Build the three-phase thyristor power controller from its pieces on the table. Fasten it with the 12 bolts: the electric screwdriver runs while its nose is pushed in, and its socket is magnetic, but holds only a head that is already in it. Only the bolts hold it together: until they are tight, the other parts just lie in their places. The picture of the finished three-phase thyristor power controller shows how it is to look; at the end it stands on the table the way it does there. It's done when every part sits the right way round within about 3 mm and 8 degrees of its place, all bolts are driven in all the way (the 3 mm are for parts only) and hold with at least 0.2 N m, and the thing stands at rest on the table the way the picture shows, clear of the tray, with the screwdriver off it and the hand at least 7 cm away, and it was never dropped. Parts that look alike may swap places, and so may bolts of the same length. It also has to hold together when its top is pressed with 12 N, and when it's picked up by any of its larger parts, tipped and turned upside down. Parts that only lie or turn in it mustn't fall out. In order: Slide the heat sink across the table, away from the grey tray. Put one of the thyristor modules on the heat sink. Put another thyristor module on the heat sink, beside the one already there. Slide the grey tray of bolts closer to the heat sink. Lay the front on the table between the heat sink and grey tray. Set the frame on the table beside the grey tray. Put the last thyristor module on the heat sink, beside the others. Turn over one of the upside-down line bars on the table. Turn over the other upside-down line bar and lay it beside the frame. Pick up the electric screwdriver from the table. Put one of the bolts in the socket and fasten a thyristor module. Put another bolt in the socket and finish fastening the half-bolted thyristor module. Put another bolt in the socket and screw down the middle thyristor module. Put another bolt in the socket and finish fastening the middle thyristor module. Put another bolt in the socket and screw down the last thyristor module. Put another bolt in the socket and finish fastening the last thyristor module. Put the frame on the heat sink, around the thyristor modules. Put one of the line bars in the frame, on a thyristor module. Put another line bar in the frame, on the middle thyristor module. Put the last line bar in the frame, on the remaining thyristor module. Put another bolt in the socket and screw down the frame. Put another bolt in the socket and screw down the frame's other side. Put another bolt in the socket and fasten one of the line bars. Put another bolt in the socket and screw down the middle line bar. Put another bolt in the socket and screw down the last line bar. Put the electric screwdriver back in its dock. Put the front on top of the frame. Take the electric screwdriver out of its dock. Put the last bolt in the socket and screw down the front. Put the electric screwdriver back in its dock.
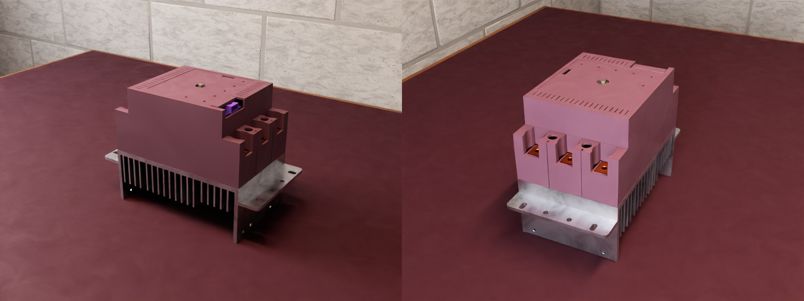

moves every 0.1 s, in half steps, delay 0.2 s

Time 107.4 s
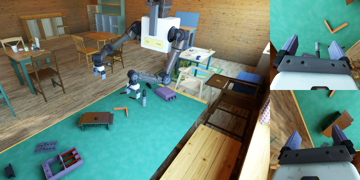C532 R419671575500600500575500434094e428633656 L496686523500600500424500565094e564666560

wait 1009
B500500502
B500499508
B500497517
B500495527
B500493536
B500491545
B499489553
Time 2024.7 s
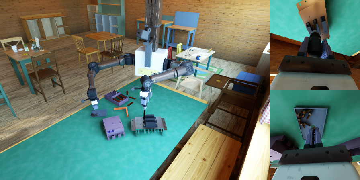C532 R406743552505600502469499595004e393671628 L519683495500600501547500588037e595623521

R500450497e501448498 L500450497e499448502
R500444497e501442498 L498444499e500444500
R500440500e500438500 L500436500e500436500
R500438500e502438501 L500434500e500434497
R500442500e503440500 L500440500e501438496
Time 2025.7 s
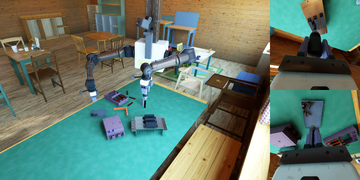C532 R406719552505600502469499595004e393648628 L519659494500600500547500588037e595600522

hold
hold
hold
hold
hold
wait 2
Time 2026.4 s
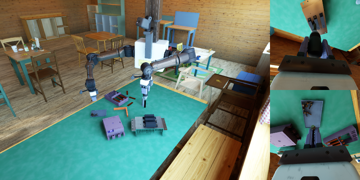C532 R406719552505600502469499595004e393647628 L519659494500600501547500588037e595599522

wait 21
R498500499499496502500 L493504502500502503500
R493498499495486509500 L478518511505508509500
R486500498489474517500 L462534521507516516500
R477504496485464524500 L443548531510524526500
R475508495484456528500 L429558535510528532500e486556483
R479512493486452530500 L425562537510530535500
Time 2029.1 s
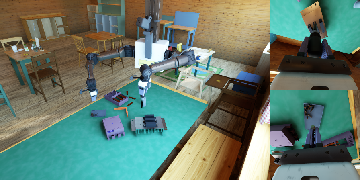C532 R404719551497600497456501590004e392647629 L513664497491600504554501584037e594603521

R484514492486450530500 L424562538509530536500
R486514491487450531500 L428562537506528536500e479572488
R489512494487450531500 L428560534505528538500
R492512494487452531500e498500512 L428558534503528537500
R495514493489452532500 L428560534502526538500
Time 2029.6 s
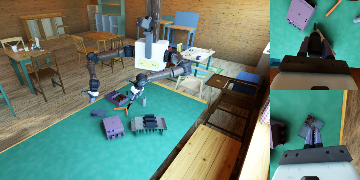C532 R399722550475594478422494563004e391647633 L494681507464592518572515567037e589620517

R499514492490452534500 L424560533501524540500
R504518495492452532500 L424560533500524541500e467594509
R507516498493452533500 L425556531497522541500
R508516496492452535500 L426554532497522541500
R513520497492452535500 L428556534495520543500
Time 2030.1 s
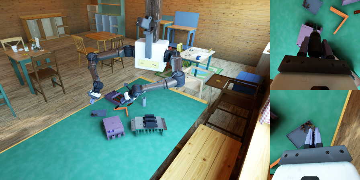C532 R398726548463582457407472525004e391648636 L474696516441575530577541550037e581643517

R518522500493454536500 L428558537493518543500e457606540
R522524502495454537500 L425560537493516543500
R523524501495454537500 L427554535494514539500
R525530505495454537500 L436546533495508527500
R526534506495458535500 L449534528497504516500
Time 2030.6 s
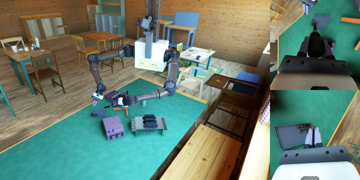C532 R402732548462567436419443489004e392653638 L455712525423551539563569535037e570670526

R525532505497466529500 L462522521e461516525
R516522503498478522500 L476512514
R507512501498488512500 L489502504
hold
hold
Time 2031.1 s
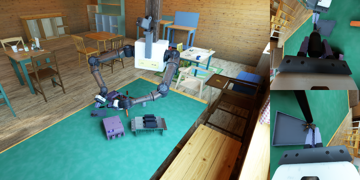C532 R408739549467555423443424470004e393659638 L445719531420544540557576532037e559681536

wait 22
R503498497500500500504
R511496493
R512494492
hold
R501498498
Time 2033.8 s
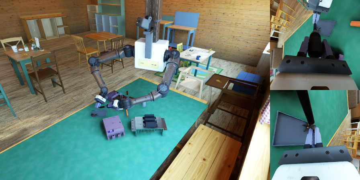C532 R409739549468555423443424469004e393659638 L445719531420544540557576532037e558681536

hold
hold
hold
hold
hold
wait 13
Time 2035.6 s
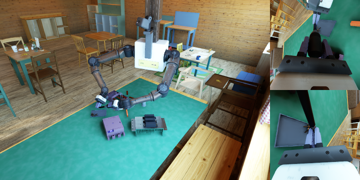C532 R410738548468555423443424469004e393659637 L445719531420544540557576532037e558681536

hold
R501498498
R504498498
R505496497
R507496495
R507496495
R509494495
R511494493 L496500502
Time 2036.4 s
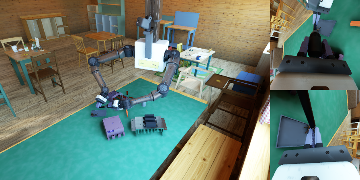C532 R411738548467555423443424469004e393659637 L445719531420544540557576532037e558681536

R511492493
hold
R509494495
R508496496
hold
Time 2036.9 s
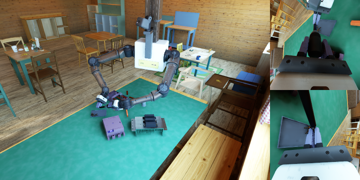C532 R412737547467555424443424469004e393659636 L445718530420544540557576532037e559681536

R505496497
R505496494
hold
hold
R505498497
R501500498
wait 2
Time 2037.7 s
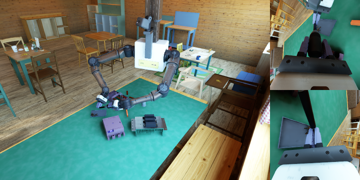C532 R412737547467555423443424469004e393659636 L445719530420544540557576532037e559680536

hold
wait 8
R500500497
R494504501
R486508504
R480510509
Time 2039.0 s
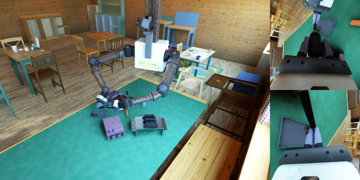C532 R412737547467555423443424469004e393659636 L445719531420544540557576532037e558680536

R482508509
R491506505
hold
hold
hold
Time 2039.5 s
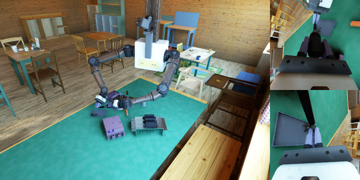C532 R408739549468555423443424469004e393659638 L445719531420544540557576532037e558681536

hold
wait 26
R500500497498498499500
R502498494491488495500
R505498491483480489500
R508498491479476488500
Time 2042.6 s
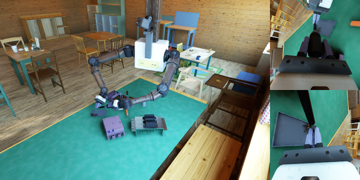C532 R408739549468555423443424469004e393660638 L445719531420544540557576532037e558681536

R506500492482476490500
R503498497489484494500
R500498500
hold
hold
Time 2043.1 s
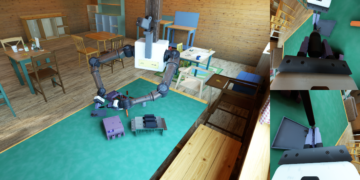C532 R409739547488545411442424470004e393662643 L445719531420544540557576532037e558681536

hold
hold
L500498500
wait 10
R501500498
R505498497
R507496495
R507496495
R507496495
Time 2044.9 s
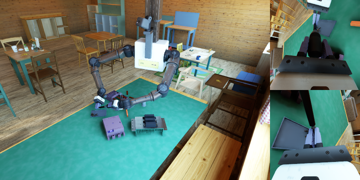C532 R410739547488545411442424470004e393662643 L445719531420544540557576532037e558681536

R507496495
R509494495
R511494493
R509496495
R508496496
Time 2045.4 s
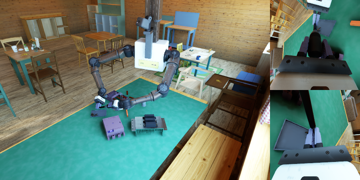C532 R411738546487545412442424470004e393662642 L445719531420544540557576532037e558681536

hold
R505494497
R504494495
hold
hold
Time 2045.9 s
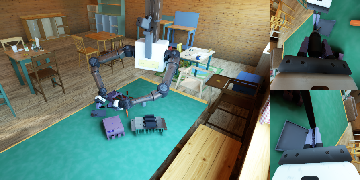C532 R412738546487545412442424470004e394662642 L445718531420544541557576531037e559680536

hold
R503498497
R500500497
hold
hold
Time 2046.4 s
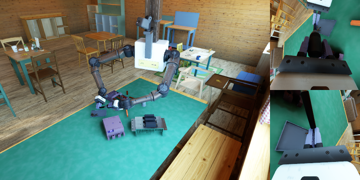C532 R412738546488545412442424470004e393662642 L445719531420544540557576532037e559681536

hold
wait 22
R500500500500500500514
R498502499500500500508 L499498502
L497500503502502504500
R493506502 L506494499
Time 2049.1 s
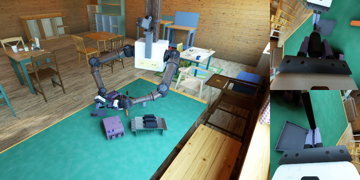C532 R412738546488545411442424470004e393662642 L445719531420544540557576532037e558680536

R482510509500500500497 L522486492
R470512509500504500500 L538468485501504496500
R463508501500510497500e500498497 L548450486502508491500
R453498487498524493500 L558436486504510485500
R442488473498540490500 L568432487505512481500e554434451
